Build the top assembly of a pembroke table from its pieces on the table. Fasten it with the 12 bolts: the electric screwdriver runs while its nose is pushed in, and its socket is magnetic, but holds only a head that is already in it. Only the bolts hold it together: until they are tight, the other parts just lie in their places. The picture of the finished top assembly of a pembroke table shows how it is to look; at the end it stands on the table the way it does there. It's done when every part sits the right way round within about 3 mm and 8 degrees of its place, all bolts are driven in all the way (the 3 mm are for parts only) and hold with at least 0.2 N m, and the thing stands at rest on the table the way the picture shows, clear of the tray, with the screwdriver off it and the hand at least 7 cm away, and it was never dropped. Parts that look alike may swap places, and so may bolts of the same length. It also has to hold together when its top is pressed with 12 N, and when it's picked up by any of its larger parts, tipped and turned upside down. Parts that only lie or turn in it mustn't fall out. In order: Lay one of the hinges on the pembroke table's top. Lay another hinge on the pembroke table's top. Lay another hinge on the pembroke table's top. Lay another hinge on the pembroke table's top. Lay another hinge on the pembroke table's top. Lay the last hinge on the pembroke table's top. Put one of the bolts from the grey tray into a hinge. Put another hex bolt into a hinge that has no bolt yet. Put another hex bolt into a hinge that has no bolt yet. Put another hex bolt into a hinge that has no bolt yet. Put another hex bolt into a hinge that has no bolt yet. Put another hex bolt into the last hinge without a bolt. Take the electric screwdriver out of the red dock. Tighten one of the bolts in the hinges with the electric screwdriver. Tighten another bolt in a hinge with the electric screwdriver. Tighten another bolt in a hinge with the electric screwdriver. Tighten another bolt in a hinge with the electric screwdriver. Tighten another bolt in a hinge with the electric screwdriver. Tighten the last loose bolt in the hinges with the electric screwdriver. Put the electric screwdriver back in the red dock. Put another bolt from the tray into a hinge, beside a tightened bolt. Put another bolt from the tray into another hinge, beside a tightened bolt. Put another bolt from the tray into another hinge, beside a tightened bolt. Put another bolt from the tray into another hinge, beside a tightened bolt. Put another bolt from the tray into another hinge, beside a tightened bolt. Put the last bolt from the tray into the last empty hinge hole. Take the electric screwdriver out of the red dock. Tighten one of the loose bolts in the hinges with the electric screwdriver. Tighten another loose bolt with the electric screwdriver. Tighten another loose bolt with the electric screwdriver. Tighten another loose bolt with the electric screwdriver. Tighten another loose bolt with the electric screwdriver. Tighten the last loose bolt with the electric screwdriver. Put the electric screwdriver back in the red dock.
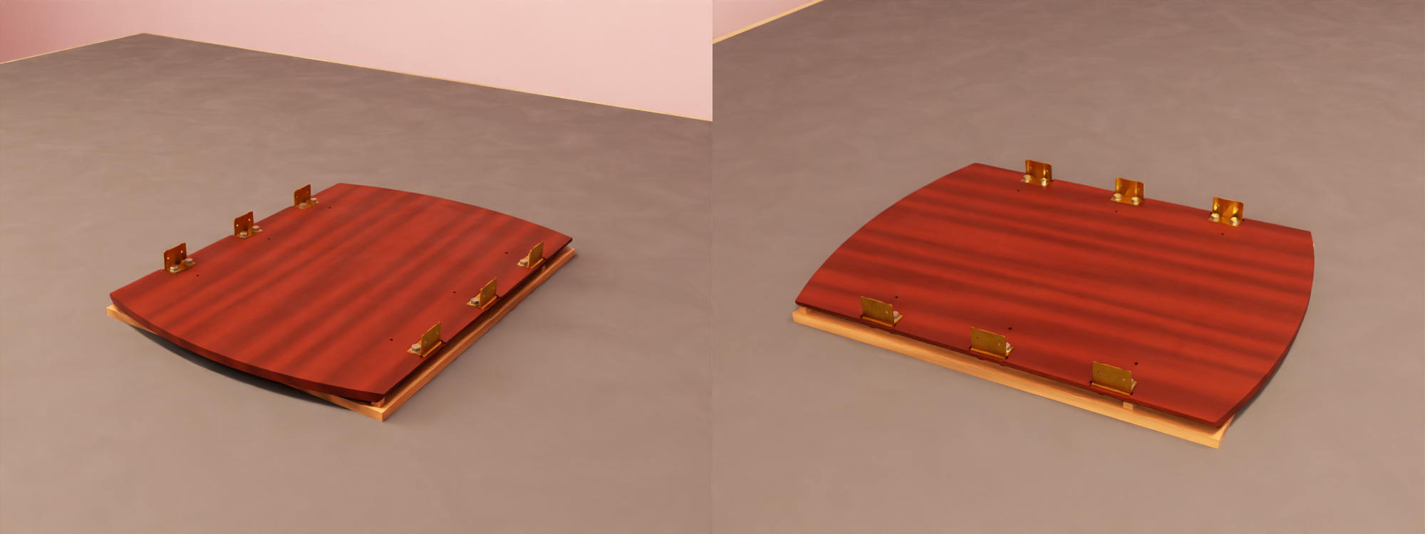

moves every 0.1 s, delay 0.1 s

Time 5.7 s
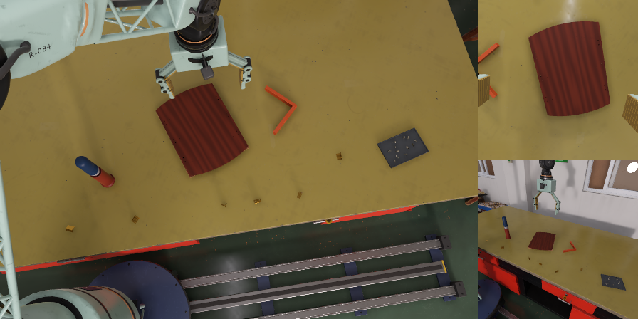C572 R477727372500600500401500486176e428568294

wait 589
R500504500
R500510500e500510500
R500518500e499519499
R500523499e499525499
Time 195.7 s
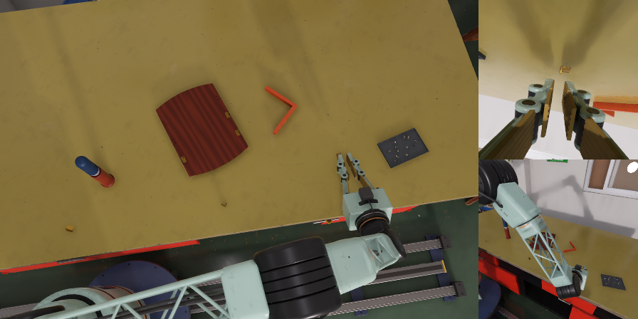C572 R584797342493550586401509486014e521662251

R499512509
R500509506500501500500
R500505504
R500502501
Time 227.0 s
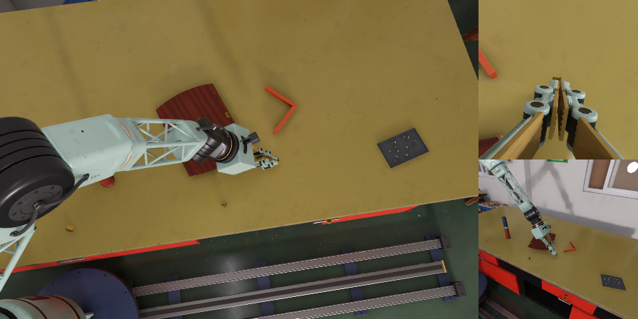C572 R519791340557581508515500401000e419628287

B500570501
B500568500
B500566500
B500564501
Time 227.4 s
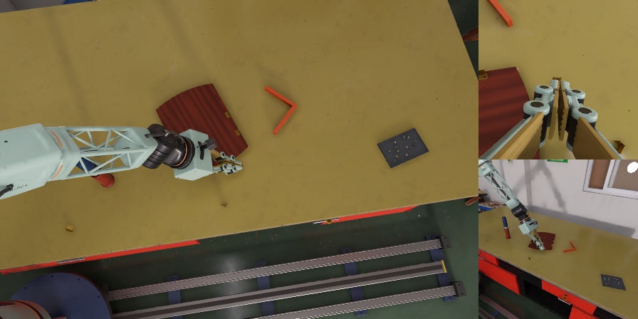C572 R490791336557581508515500401000e390628283

B500560501
B500555500
R500501500500500501500 B500550500
B500544501
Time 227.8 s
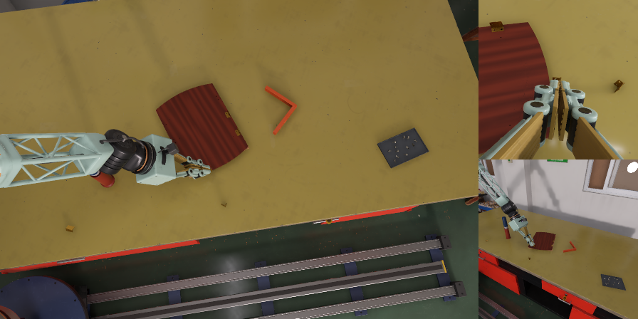C572 R463791333557581509515500401000e360628279

R500500500 B500537501
B500530500
B500523500
B500516500
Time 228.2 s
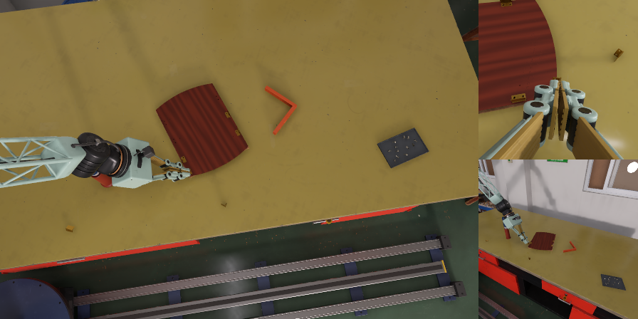C572 R449790331557582509515500401000e347628277

B500508500
hold
hold
hold
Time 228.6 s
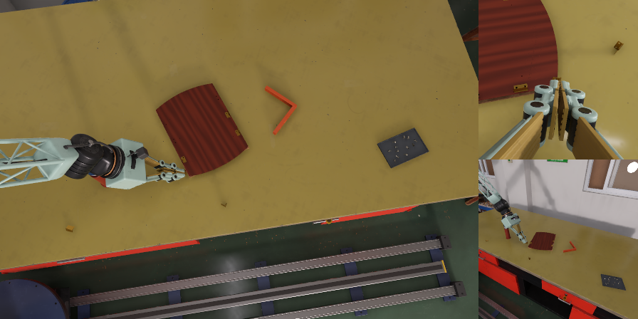C572 R448791331557582509515500401000e344628277

hold
hold
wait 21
R500500501500501500500
R499500502500502500500
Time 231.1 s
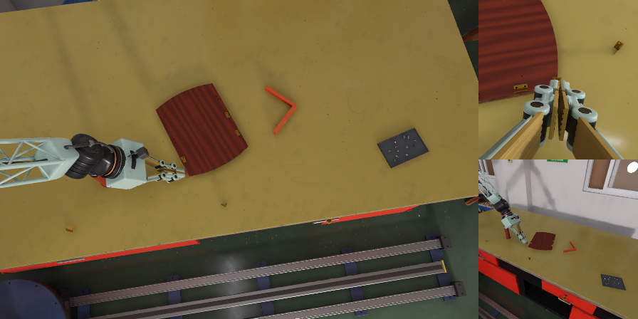C572 R448791331557582509515500401000e345628277

R499500505500505500500
R498500510500510501500
R496500514500514503500
R495500515500517504500
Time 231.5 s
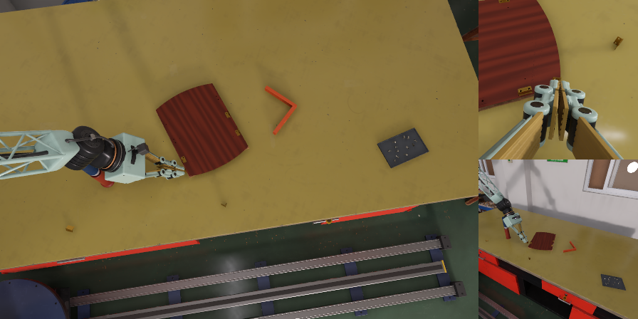C572 R447791334556583503505501400000e344629280

R494500516502518505500
R495501516503518507500
R496500515504516509500
R497500514505515510500
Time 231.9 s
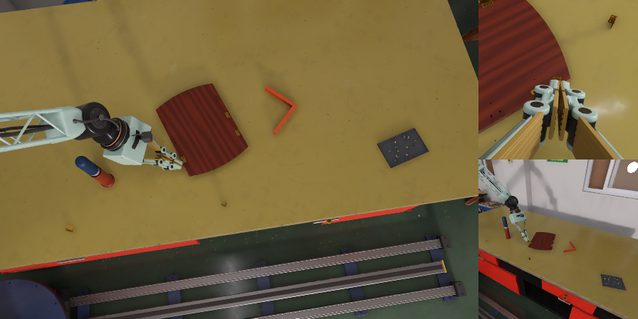C572 R445790340548587492479503402000e343634287

R498499513507515511500
R499498513508514512500
R500498511509512513500
R500499510509512513500
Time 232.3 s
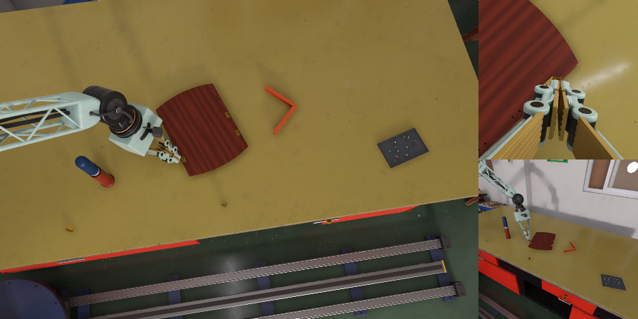C572 R444790346532594491458506410000e347639288

R501498508510511513500
R501499508511510514500
R501500507512509515500
R501500506512509515500
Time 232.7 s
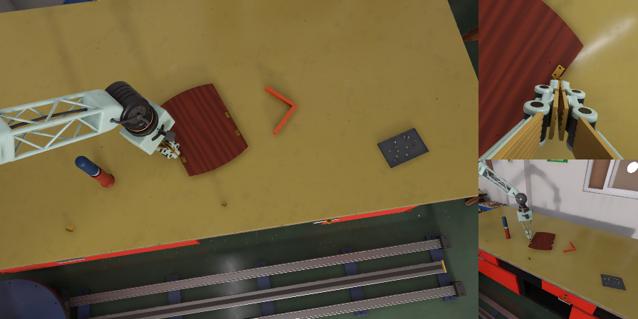C572 R443789350514599500442508419000e354644286

R501500506513508515500
R501500506513507515500
R502501505514507515500
R502500504514507515500
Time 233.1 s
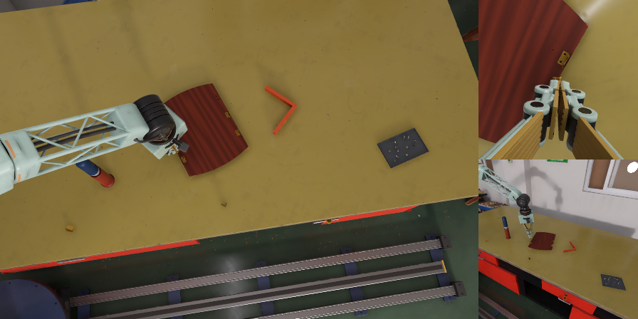C572 R443789353494599515432507427000e363649280

R502501503515507515500
R501502503515506514500
R501502503516506514500
R501502502516506514500
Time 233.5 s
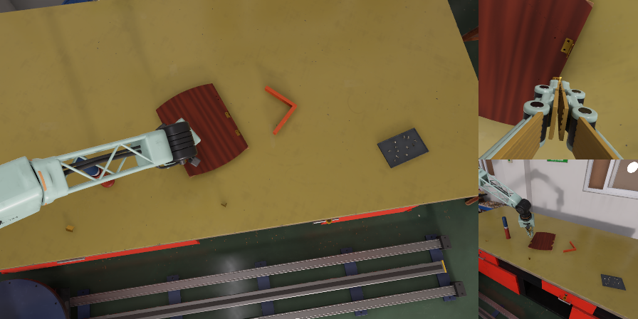C572 R443789355478591534424506435000e372655273

R502503502516506514500
R502502502516506514500
R501503502516506514500
R500504502516506513500
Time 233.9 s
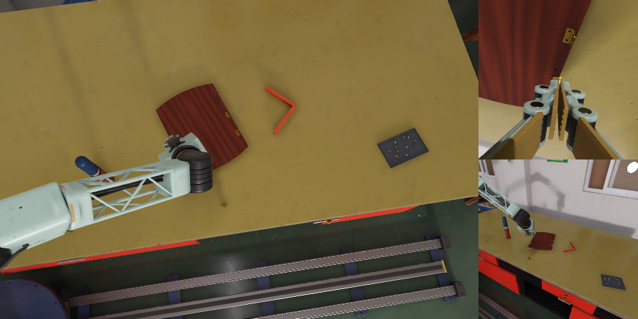C572 R443790358465575557417504444000e383666264

R500505502516506512500
R499505502516506512500
R499506501513505510500
R499508500510504508500
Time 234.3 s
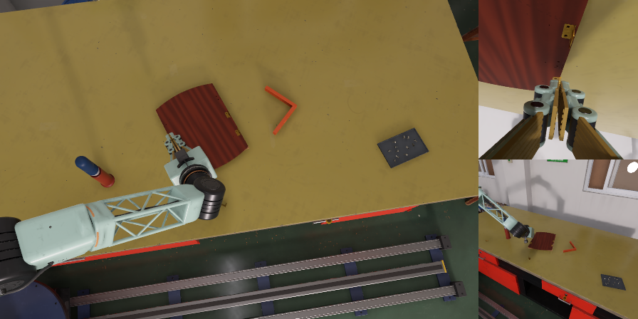C572 R443791359460558571413502450000e388672260

R499510499506503505500
R500513498
R500512498
R500510499
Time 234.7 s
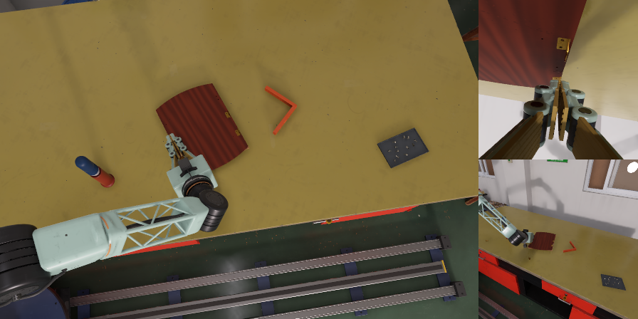C572 R442795359460549577412500453000e392679258

R500505499
hold
hold
hold
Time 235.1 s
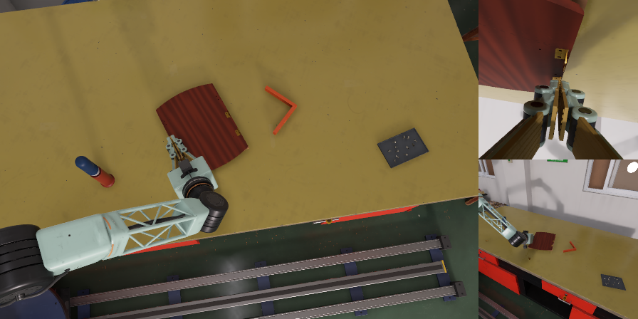C572 R443797359460550577411500454000e392680258

hold
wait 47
R500501500
R500502501
R500503501
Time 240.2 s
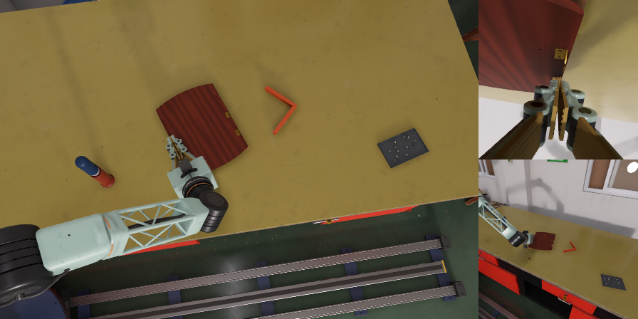C572 R442797359460550577411500453000e392680258

hold
R500501500
R500501500
R500502500
R501502500
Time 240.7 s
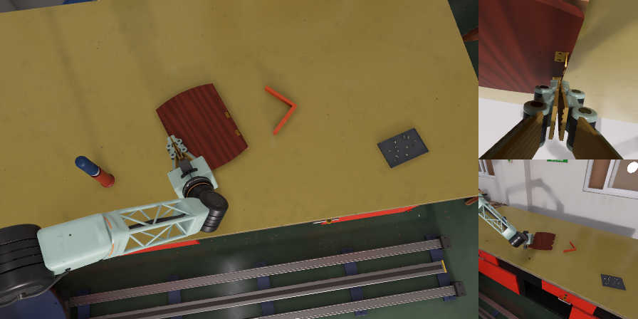C572 R442798359460550577411500453000e392681258

hold
R501501499
R501501499499500499500
R501501499498500499500
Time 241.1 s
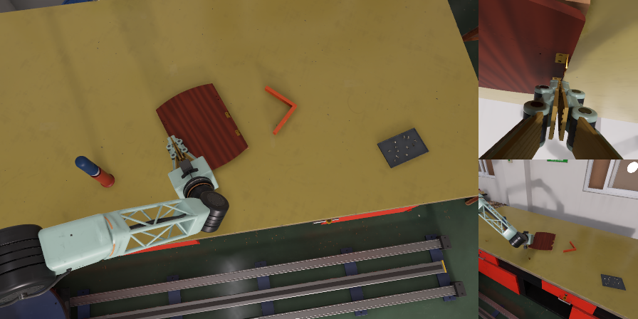C572 R443798359460550577412500453000e393682258

R501501500497500499500
R501501501496500498500
R500501501496500497500
R500501501496502497500
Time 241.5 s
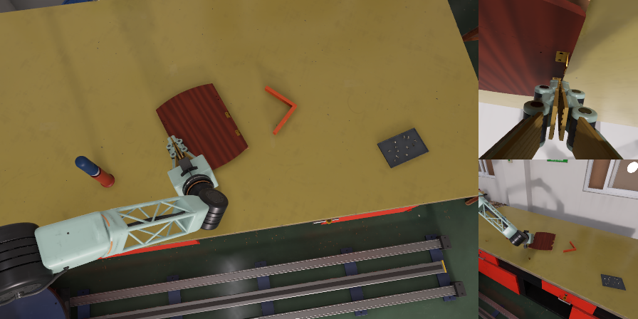C572 R443798359460553575412500453000e392680259

hold
hold
hold
hold
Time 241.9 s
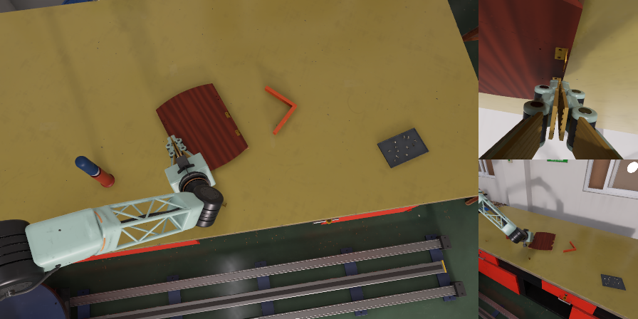C572 R443798359463557574411500455000e390676260

hold
hold
hold
hold
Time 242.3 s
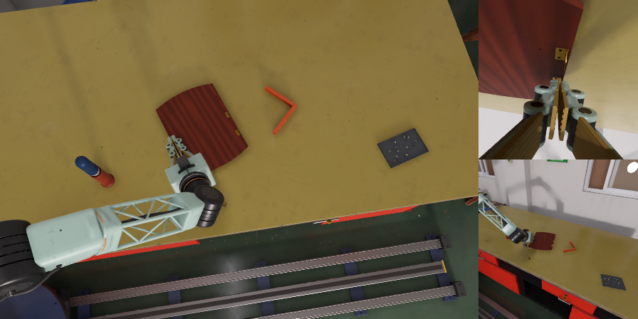C572 R443798359463556574411500455000e390677260

hold
hold
hold
hold
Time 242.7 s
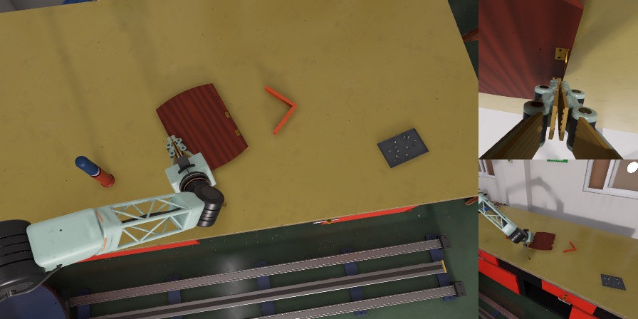C572 R443798359463557574411500454000e390677260

hold
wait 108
R500501501499500500514
R500501501499500500505
hold
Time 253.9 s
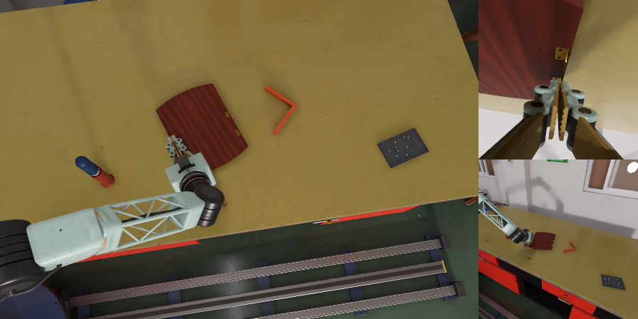C572 R443798360462557573411500454000e390677260

R500501500
R500499500
R501496499
R501490498
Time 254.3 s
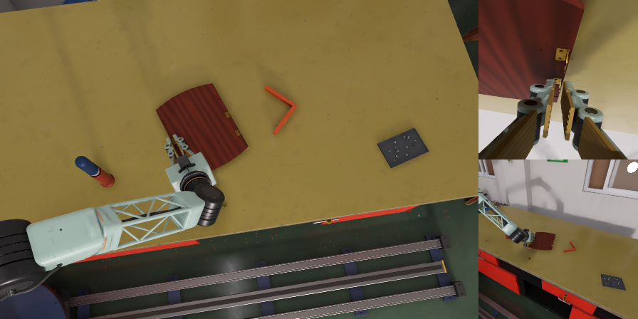C572 R443798360463557573411500455011e390677260

R501484497500500499500
R503482495499500498500
R505487492496498496500
R508494489493497493503
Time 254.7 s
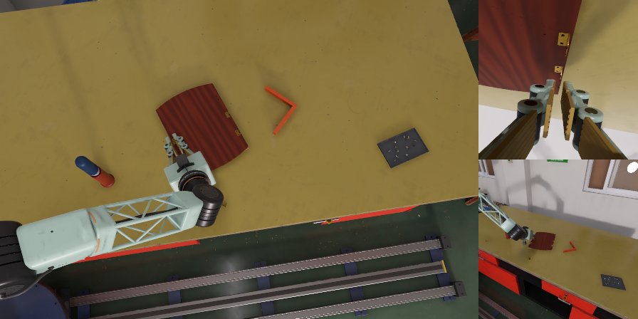C572 R444792358464559573411501455011e389672259

R510497487490495490500
R512498483487494488500
R513499482486494487500
R514498481486494486500
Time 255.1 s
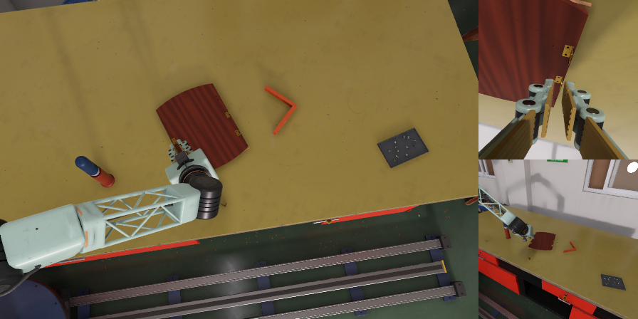C572 R448791351468573561415507448014e386666259

R514500481485494486500
R515500482485494485500
R514500482485494485500
R513500482485494485500
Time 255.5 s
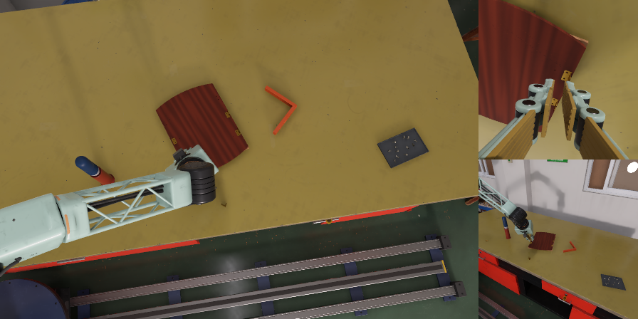C572 R454790344479587544422512439014e381659261

R514499482485495485500
R514500482484495485500
R513501482484494485500
R513502482484494485500
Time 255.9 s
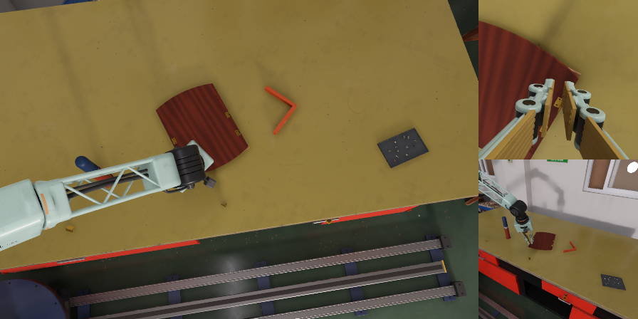C572 R460790336494596526430514430014e375652264

R514501481485494485500
R513501481485494485500
R513501481484495485500
R513501481484495485500
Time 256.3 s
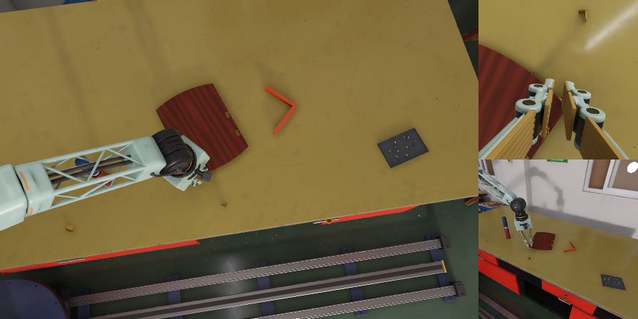C572 R466790327514599505440513421014e368647269

R513502481485494485500
R512501480485494485500
R512502481485495485500
R512503482485495485500
